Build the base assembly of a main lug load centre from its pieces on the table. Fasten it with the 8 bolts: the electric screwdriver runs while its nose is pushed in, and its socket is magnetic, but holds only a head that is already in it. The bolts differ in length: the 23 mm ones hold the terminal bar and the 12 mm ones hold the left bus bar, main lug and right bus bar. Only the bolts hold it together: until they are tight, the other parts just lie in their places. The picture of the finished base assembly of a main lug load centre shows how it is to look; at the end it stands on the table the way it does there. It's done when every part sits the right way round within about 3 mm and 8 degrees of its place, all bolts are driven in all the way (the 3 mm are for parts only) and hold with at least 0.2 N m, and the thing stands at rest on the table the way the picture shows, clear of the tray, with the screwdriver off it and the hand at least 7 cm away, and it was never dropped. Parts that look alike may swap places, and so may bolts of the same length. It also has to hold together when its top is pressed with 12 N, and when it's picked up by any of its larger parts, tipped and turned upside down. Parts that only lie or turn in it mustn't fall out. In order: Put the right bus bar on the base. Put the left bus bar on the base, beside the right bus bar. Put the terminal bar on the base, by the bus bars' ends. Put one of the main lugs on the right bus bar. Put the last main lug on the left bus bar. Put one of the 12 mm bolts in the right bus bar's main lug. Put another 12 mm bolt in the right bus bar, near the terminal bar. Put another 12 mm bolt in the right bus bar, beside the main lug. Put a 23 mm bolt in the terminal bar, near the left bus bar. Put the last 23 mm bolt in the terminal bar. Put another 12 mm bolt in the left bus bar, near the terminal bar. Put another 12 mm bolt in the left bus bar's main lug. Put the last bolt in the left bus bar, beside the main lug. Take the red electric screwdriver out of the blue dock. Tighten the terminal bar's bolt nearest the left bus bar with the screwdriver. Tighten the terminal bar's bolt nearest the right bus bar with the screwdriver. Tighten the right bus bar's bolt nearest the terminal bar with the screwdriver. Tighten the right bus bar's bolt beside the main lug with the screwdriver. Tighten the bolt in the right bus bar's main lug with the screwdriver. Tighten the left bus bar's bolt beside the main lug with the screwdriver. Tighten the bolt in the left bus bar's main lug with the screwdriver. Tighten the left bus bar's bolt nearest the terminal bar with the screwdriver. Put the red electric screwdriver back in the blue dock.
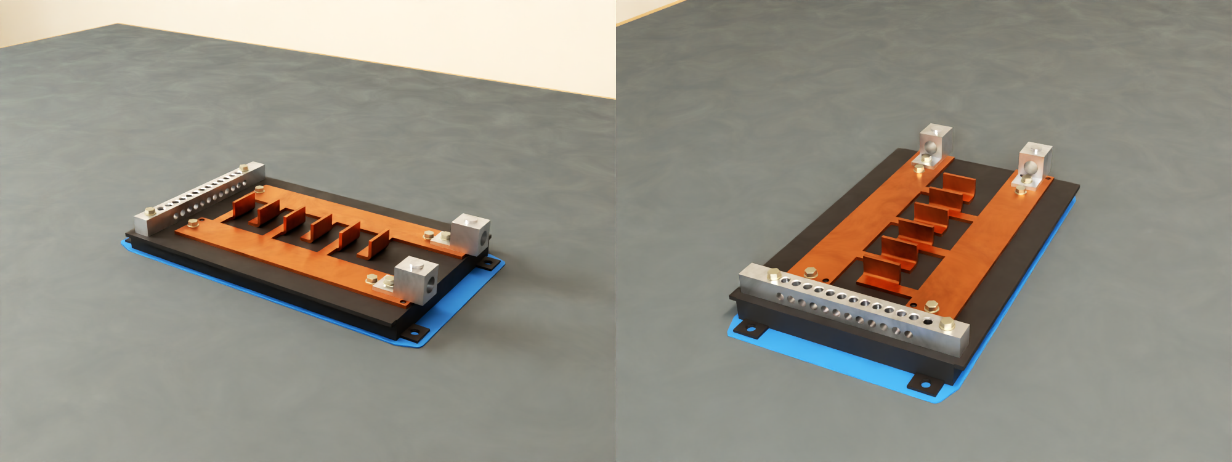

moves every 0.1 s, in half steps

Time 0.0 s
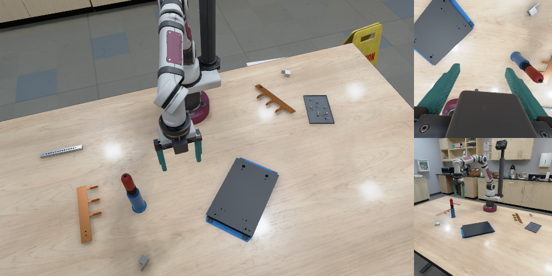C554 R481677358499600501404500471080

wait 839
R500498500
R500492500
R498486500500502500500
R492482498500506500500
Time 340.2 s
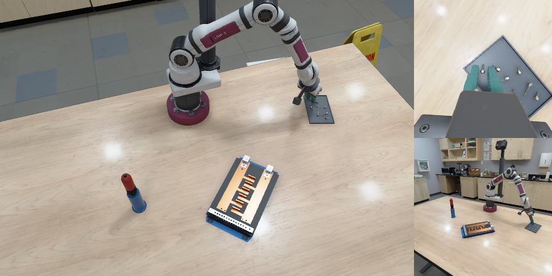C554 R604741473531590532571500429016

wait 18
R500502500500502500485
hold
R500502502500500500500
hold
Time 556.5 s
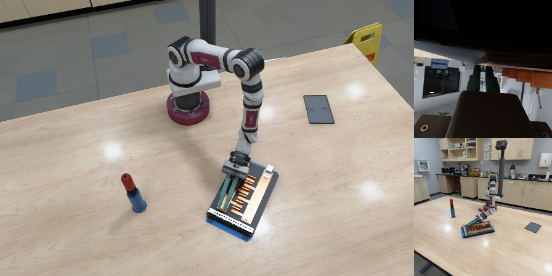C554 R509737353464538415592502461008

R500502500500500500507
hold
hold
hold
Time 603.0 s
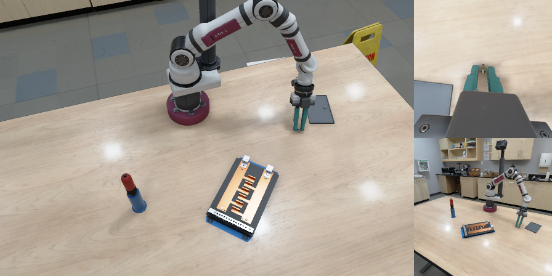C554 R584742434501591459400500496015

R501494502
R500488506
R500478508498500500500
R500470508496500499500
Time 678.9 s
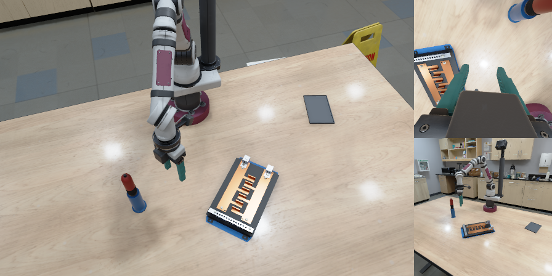C554 R474701365503600498426503567049

R409472500474522531506
R411482500478520531500
R418492498482518529500
R437498496488514522500
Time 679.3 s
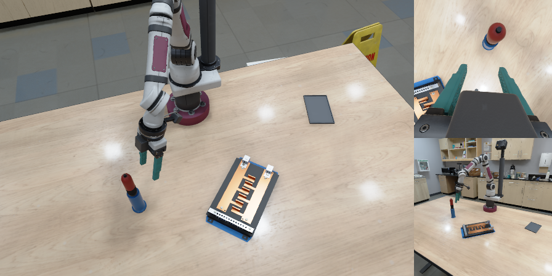C554 R454697365479596482437501578055

R456502495492510515500
R472506495496506509500
R484508496
hold
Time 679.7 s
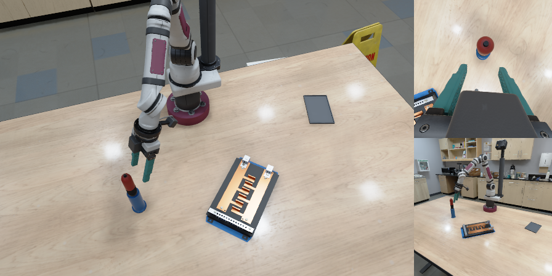C554 R449698364474594480440501580055

hold
hold
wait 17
R498500500
R495504497
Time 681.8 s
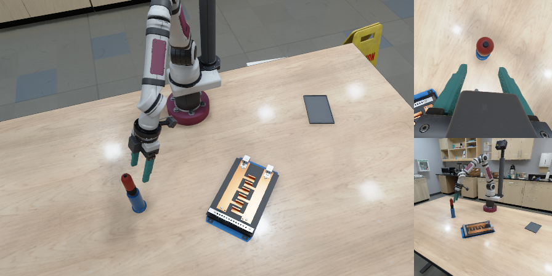C554 R449698364474594480440500580055

R489512493
R481520487
R475526483
R474534479
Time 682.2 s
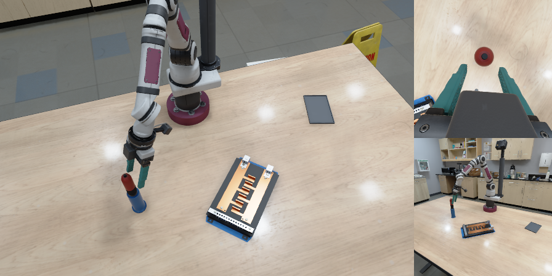C554 R444703361474594480440500580055

R472538479
R476534480
R482526483
R486516488
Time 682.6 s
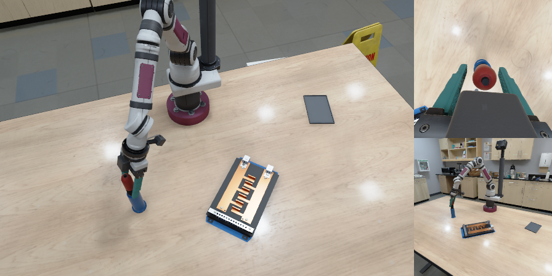C554 R440710357474594480440500580055

R492508492
hold
R498500500
hold
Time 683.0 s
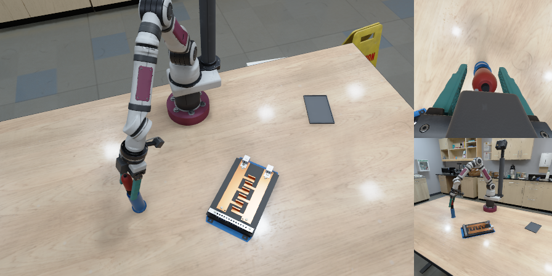C554 R439710356474594480440500580055

R500500500
hold
R500500500500500500460
R500500500500500500460
R500500500500500500460
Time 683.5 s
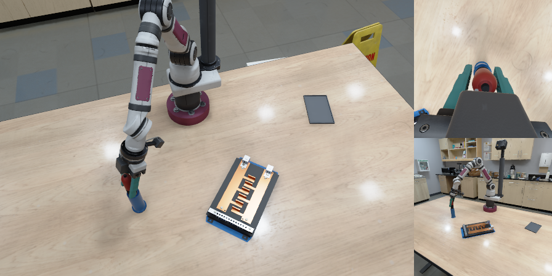C554 R439710356474594480440500580038

R500500500500500500462
hold
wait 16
R500494500
R500484500
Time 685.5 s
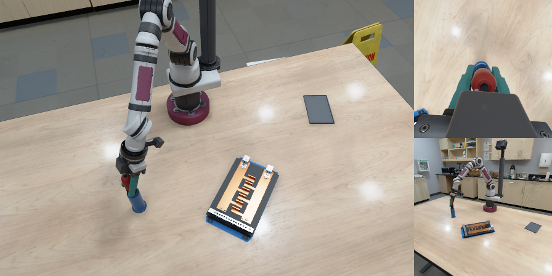C554 R439710356473594480440500580030

R500466500
R500450498500498500500
R501436496
R501426496
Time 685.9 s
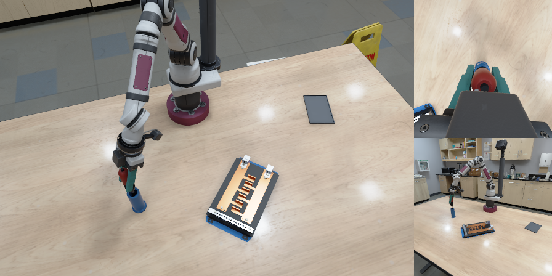C554 R439700356474594479439501579030

R501424496
R503426497502498500500
R512436495502492500500
R525448490500484500500
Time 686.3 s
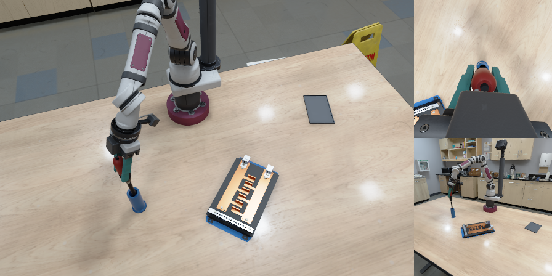C554 R440685355475595480437500578030

R545466485500474500500
R561484480500464500500
R574498475502458499500
R583506473502452499500
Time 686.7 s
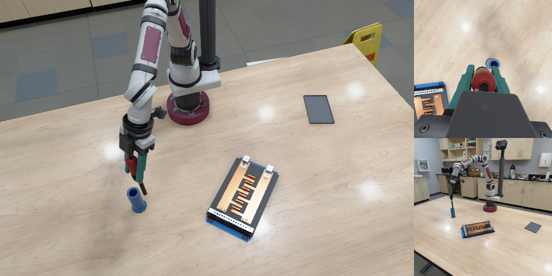C554 R452680351480595475420499560030

R588514477500450498500
R587520483499452498500
R586526485500452498500
R586528485500452498500
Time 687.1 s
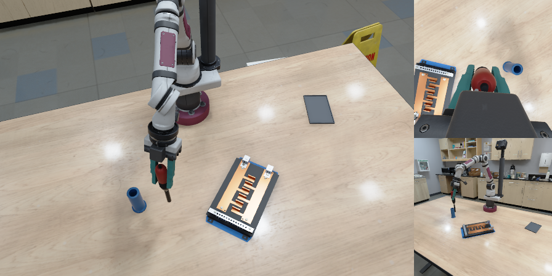C554 R471684346490595470404499528030

R585528490499452498500
R585528499499454498500
R585530505498456500500
R583532506498458500500
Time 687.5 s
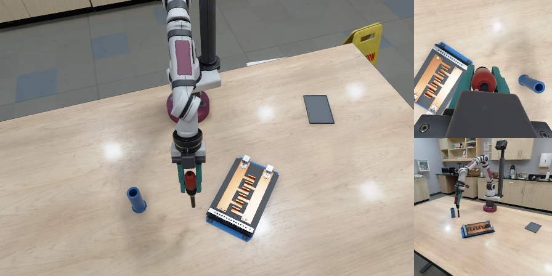C554 R490691345501595468400499494030

R573530506499462498500
R561528505500470498500
R542522504500480498500
R524512502498488500500
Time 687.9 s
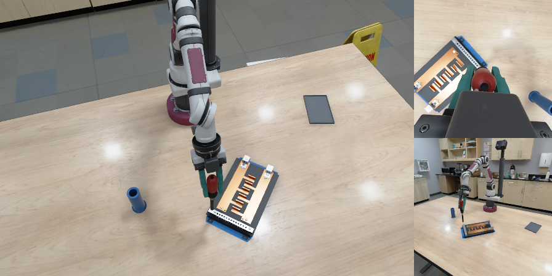C554 R502696346508594468404499473030

R512506501
hold
hold
hold
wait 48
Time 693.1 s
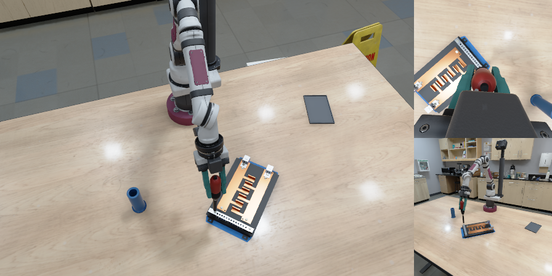C554 R504697346510594468405500470030

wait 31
R500502500
R502504500
R501506502
R500506502
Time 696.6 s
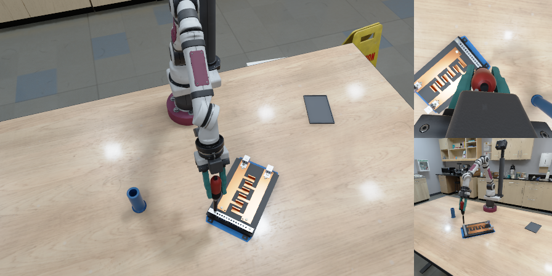C554 R504698346510594468405500470030

R498506500
R498508500
R500506500
R500506500
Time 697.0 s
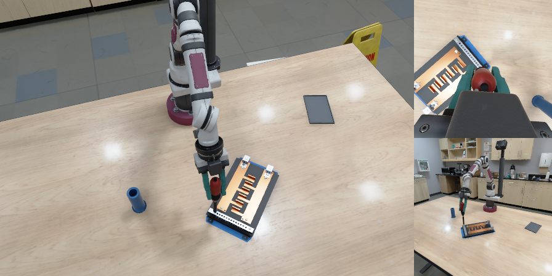C554 R504700346510594468405500470030

R500504500
R500504500
R500502502
R500504502
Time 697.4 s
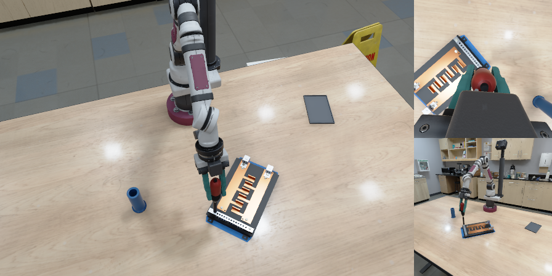C554 R504701346510594468405500470030

R500506500
R500508500
R500508500
R500508500
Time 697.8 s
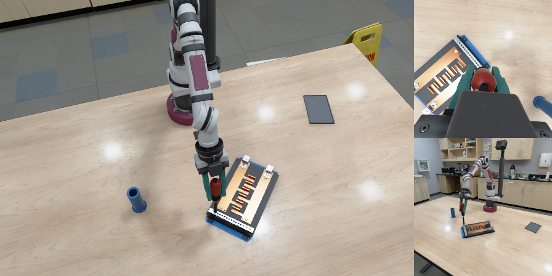C554 R504702346510594468405500470030

R500510500
R500510500
R501510502
R501510502
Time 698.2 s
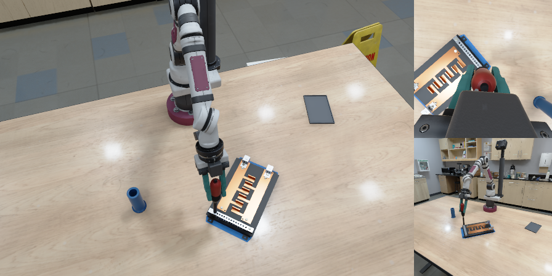C554 R504702346510594468405499470030

R500510500
R498510500
hold
hold
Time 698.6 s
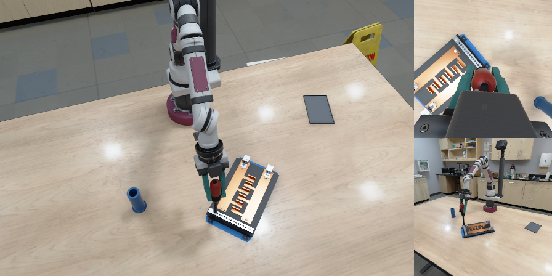C554 R504703346510594468405500470030

hold
hold
hold
hold
